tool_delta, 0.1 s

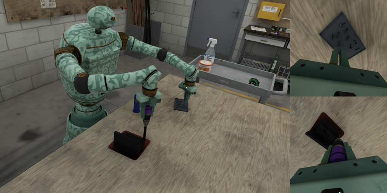R 61 607 865, 0 100 0, 87 0 48, 35. L 339 741 1259, 0 100 0, -45 0 89, 7. Base. Camera 784, 4 50 86, 100 -9 0

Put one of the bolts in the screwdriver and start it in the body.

R500500503500500500490 L500500500500500500502 B500500500
